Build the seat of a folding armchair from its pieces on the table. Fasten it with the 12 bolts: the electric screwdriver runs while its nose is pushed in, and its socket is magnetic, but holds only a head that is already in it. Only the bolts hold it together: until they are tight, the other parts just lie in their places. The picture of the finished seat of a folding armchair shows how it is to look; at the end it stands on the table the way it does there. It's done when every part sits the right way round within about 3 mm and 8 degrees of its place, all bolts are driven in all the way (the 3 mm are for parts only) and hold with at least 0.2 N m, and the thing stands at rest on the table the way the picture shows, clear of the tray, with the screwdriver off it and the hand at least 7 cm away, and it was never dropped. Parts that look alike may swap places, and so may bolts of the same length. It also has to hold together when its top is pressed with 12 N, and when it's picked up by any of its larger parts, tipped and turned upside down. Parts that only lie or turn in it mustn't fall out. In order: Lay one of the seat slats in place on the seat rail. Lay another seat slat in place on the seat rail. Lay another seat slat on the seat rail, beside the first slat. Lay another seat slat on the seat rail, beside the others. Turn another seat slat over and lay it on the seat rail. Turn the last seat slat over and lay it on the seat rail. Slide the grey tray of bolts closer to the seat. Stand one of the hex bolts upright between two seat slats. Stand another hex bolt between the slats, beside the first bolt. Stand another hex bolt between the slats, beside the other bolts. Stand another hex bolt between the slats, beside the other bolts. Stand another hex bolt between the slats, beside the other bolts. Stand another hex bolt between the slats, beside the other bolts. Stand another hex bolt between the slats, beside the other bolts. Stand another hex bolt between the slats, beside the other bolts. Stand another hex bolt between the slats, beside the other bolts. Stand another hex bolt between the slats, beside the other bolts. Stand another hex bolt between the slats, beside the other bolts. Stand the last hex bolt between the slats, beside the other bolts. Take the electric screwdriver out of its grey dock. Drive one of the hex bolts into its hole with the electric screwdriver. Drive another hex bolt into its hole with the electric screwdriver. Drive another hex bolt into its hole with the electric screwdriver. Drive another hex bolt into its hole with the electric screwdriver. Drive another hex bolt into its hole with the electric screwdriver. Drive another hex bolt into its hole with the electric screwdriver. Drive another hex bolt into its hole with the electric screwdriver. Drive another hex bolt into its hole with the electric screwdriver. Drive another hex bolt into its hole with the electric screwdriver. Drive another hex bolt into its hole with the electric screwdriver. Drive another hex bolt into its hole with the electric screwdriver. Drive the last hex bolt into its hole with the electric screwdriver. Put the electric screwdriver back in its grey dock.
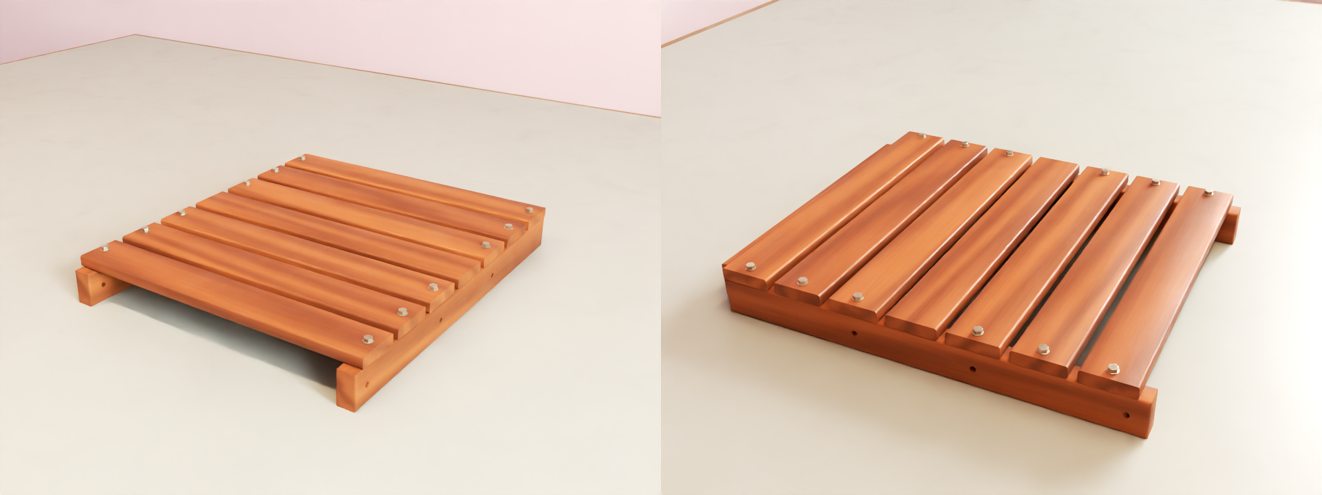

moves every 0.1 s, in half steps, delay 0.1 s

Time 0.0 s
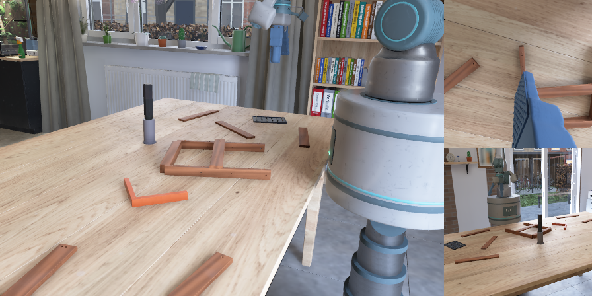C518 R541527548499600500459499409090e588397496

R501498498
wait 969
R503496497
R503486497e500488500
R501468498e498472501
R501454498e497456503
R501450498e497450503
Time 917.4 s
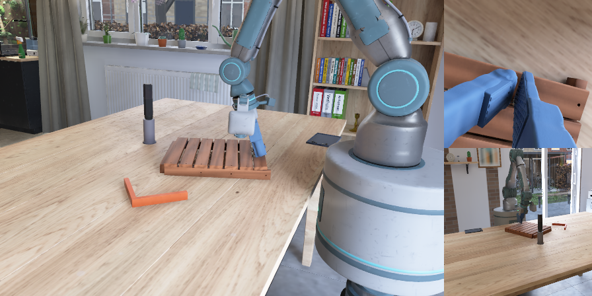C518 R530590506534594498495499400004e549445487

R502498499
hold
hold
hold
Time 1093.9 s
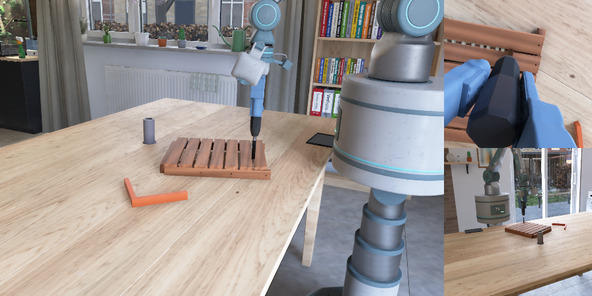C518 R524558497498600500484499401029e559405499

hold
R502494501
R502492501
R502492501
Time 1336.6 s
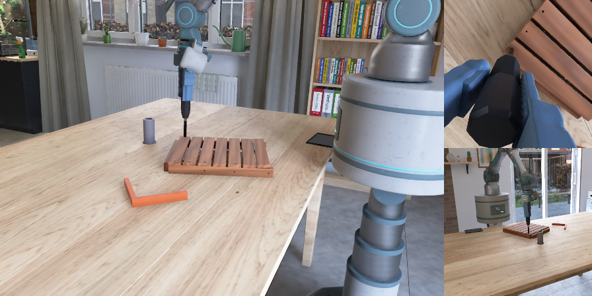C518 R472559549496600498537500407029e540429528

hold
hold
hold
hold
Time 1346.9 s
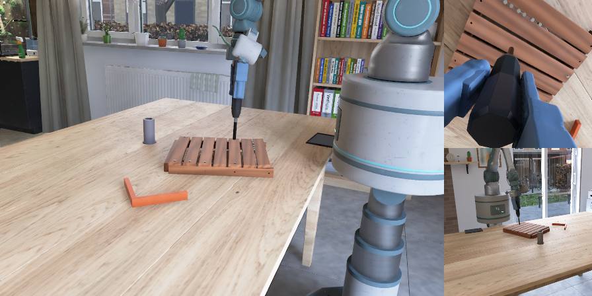C518 R516552526495599491521492402029e564403518

R551498458511506497500
R532500474507504498500
R518500486
R510498494502500501500
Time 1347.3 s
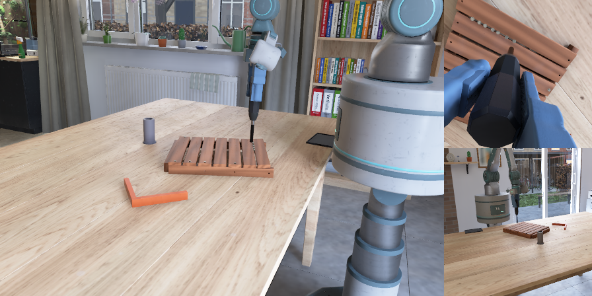C518 R525552518496600499517499402029e566401512

hold
R502496501500500500500
hold
hold
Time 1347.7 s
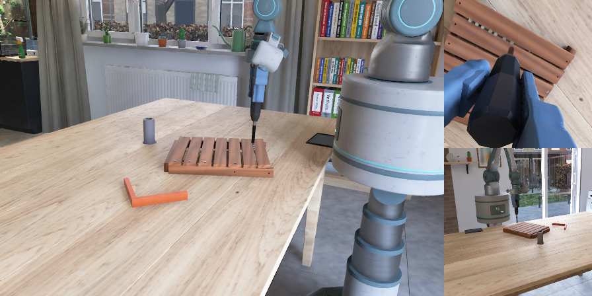C518 R526552518496600499518500402029e566401512

hold
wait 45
R504500501500498500500
R510508503500492500500
R513514504502490501500
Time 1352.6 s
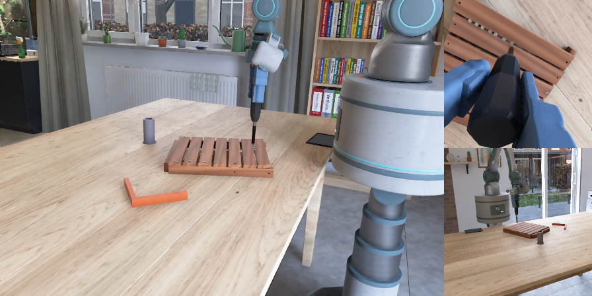C518 R527553518496600499520500402029e565401512

R509516505502494501500
R506512502500498500500
R504508501
hold
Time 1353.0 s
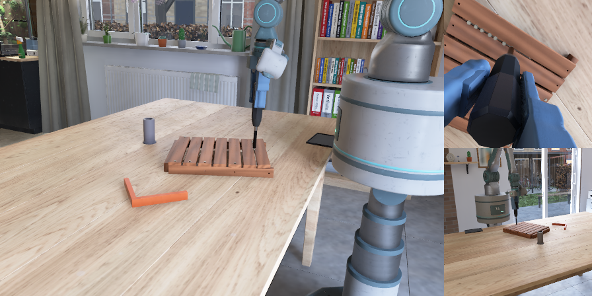C518 R527557519496600499523500403029e562403513

R502498501
hold
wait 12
R502498499
R502500499
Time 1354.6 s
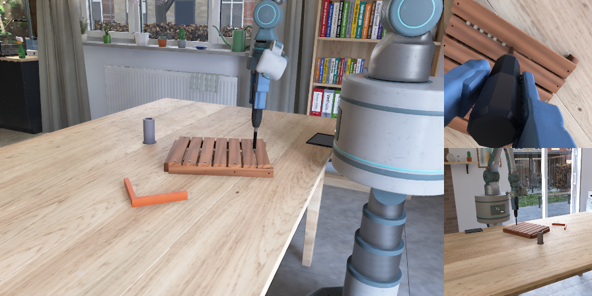C518 R527557519496600499523500403029e562403513

hold
R502498501
hold
R502498501
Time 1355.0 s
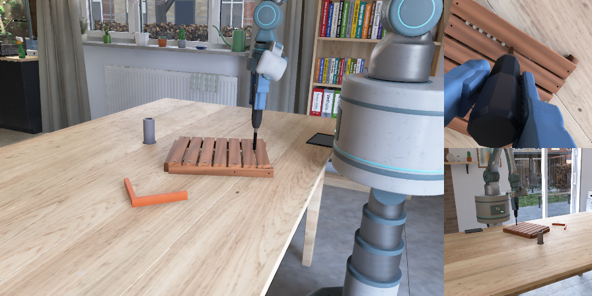C518 R527558519496600499523500403029e561404513

hold
hold
hold
hold
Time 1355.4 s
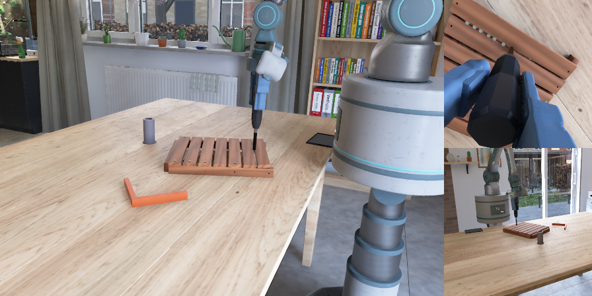C518 R527558519496600499523500403029e561404513

hold
hold
hold
hold
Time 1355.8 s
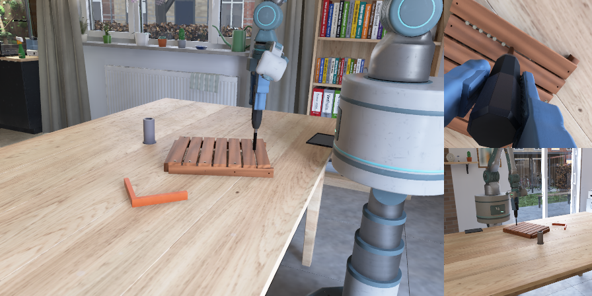C518 R527558519496600499523500403029e561404513

hold
hold
hold
hold
hold
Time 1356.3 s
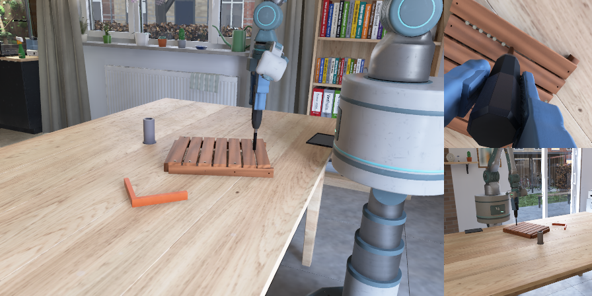C518 R527558519496600499523500403029e561404513

hold
R502494501
R502490501
R502486501
R502482501
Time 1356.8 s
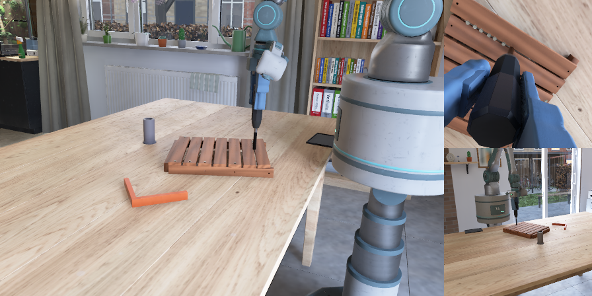C518 R527557519496600499523500403029e562403513

R502478501
R500476500
R495476503
R482476512
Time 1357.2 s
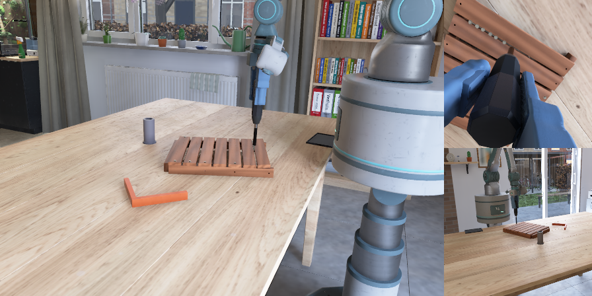C518 R527553519496600499523500403029e566401512

R467480522
R449488534
R434492542
R424494550
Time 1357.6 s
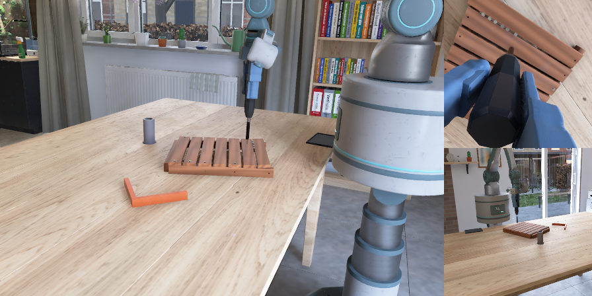C518 R518550524496600498523499403029e563403516

R422494551
R419494552
R419494554
R414496555
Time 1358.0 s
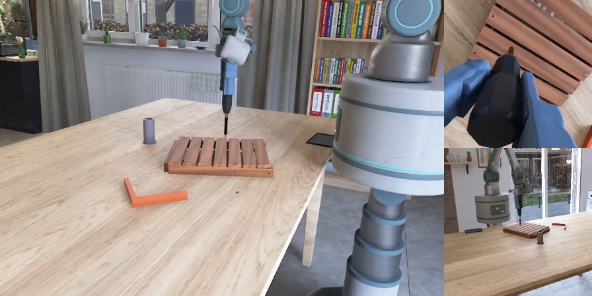C518 R500550535496600498523499403029e555410521

R414498555
R430500545
R451502534
R474500518
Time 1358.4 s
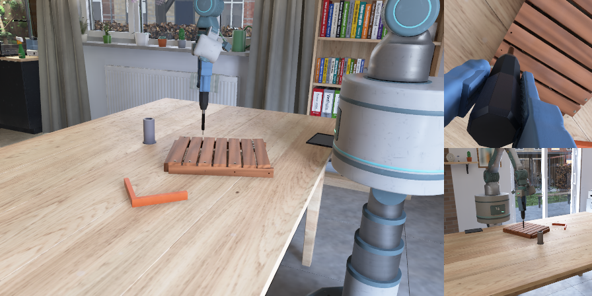C518 R483551546496600498523499403029e548418526

R487500509
hold
R500498500
hold
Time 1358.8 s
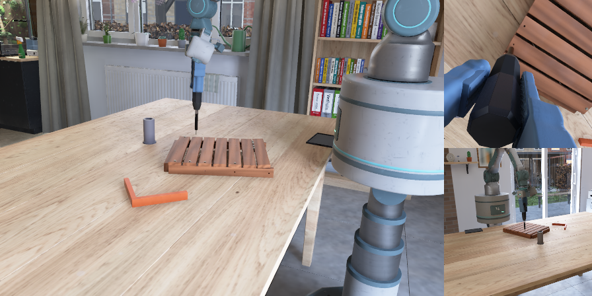C518 R480552548496600499523500403029e547419527

hold
hold
hold
hold
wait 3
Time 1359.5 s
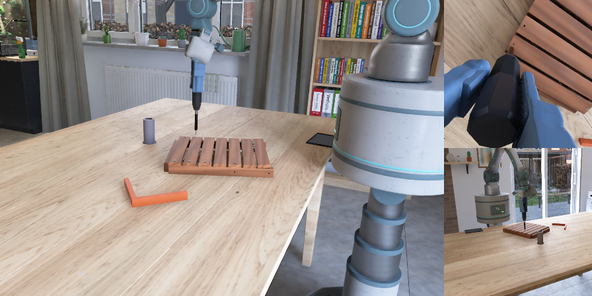C518 R480552548496600499523500403029e547419527

hold
hold
hold
hold
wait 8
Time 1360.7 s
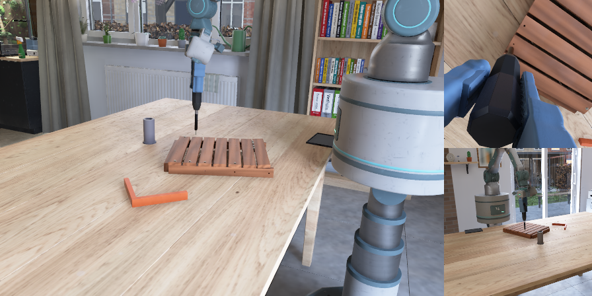C518 R480552548496600499523500403029e547419527

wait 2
R506500500
R509504498
R509506498
R506504500
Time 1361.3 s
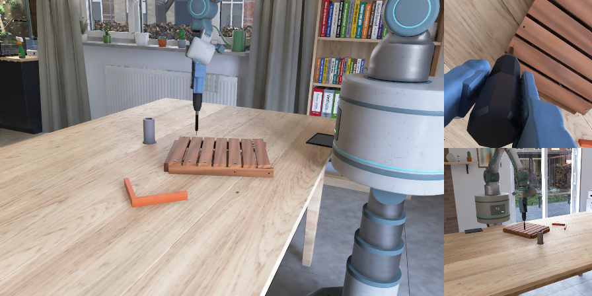C518 R481553548495600499523500403029e547420527

hold
R502498499
hold
R501498498
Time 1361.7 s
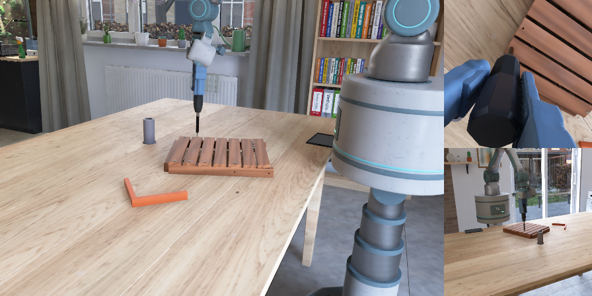C518 R481554548496600499523500403029e546420527

hold
R502498501
R502498501
R502500499
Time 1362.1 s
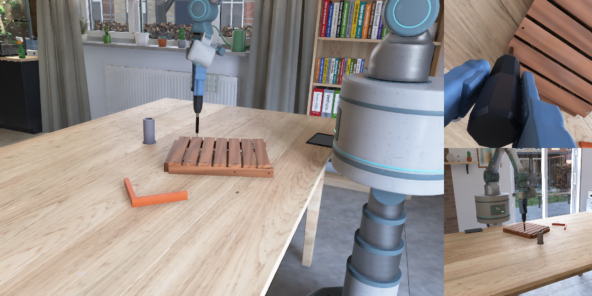C518 R481554548496600499523500403029e546420527

R502502499
R502504499
R502504501
R502506501
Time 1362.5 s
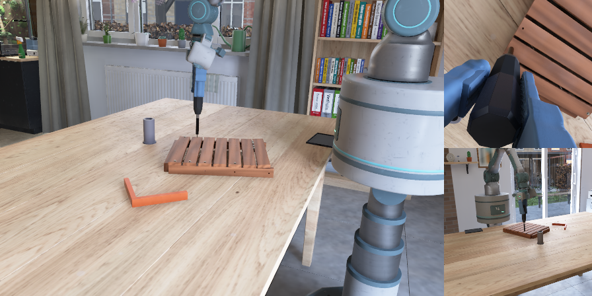C518 R481556548496600499523500403029e545421527

R502506501
R502504501
R502496499
hold
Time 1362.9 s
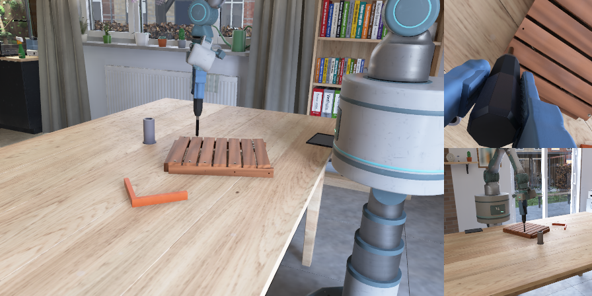C518 R481557548496600499523500403029e545422528

hold
hold
hold
hold
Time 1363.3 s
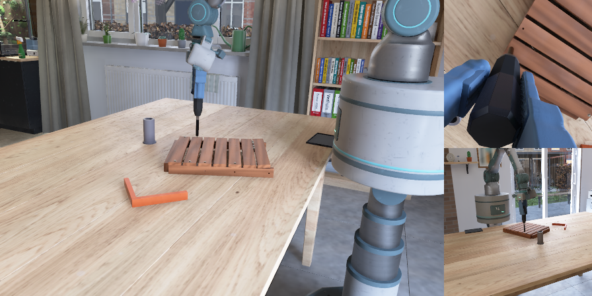C518 R481557548496600499523500403029e545422528

hold
hold
hold
R502498501
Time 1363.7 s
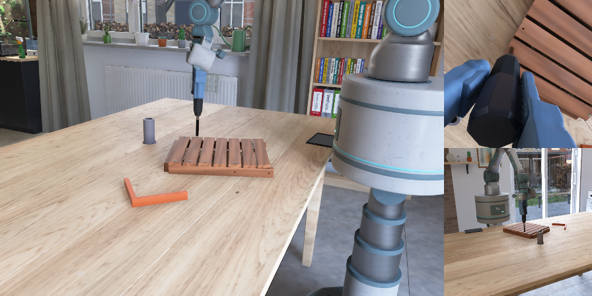C518 R481557548496600499523500403029e545422528

R502502501
R502506501
R502506499
R502506499
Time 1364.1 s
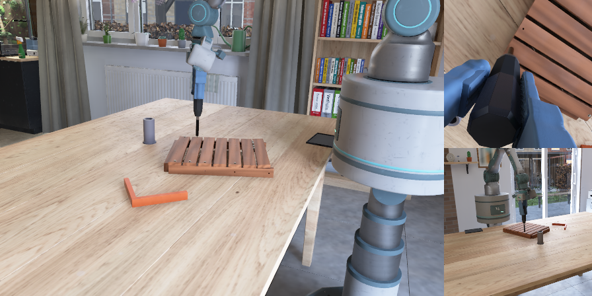C518 R481557548496600499523500403029e545422528

R502506501
R502506501
R502506501
R502506499
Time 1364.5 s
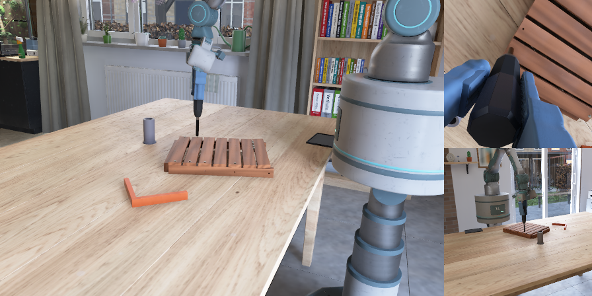C518 R481558548496600499523500403029e544422528

R502506499
R502508499
hold
hold
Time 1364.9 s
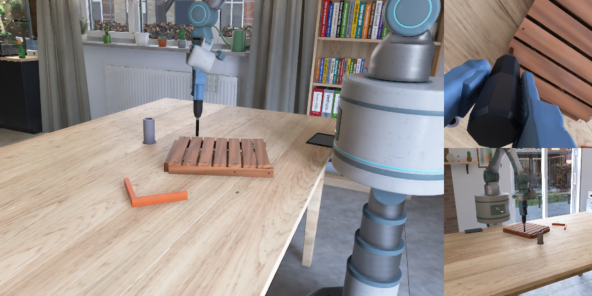C518 R481558548496600499523500403029e544423528

hold
hold
R502508501
hold
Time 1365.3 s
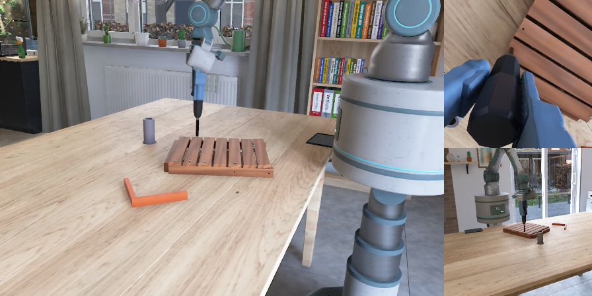C518 R481558548496600499523500403029e544423528

hold
hold
hold
hold
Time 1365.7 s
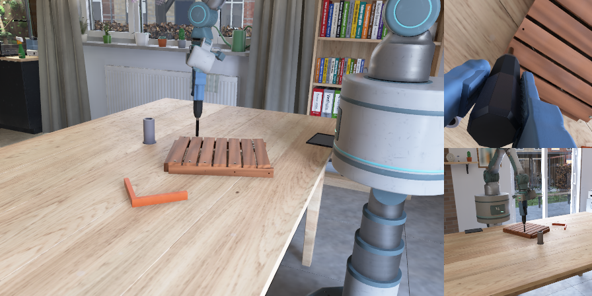C518 R481558548496600499523500403029e544423528

R502508499
hold
hold
hold
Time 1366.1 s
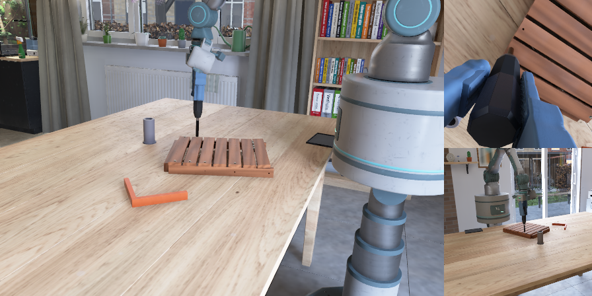C518 R481558548496600499523500403029e544423528

R504508501
hold
hold
hold
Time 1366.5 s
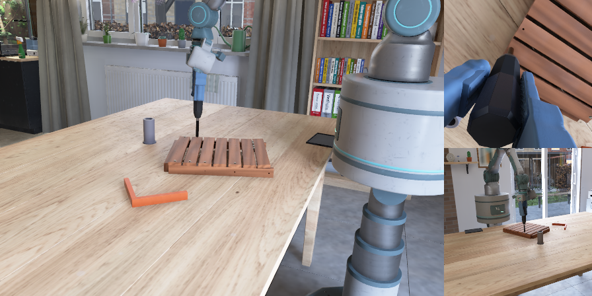C518 R481558548496600499523500403029e544423528

R502508499
hold
hold
hold
